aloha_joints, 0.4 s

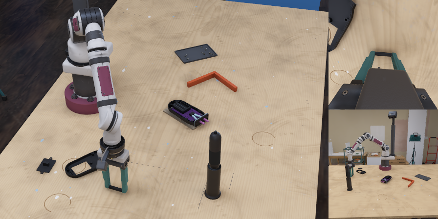R joints 59 53 85 -13 49 -155, 241 -399 18, 0 0 -100, 99 -12 0, 44. Camera 686 -1460 1160, -21 77 -60, 96 26 -1
[1.029, 0.917, 1.490, -0.223, 0.852, -2.704, 0.55]

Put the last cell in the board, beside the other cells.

[0.969, 0.763, 1.627, -0.223, 0.874, -2.624, 0.43]
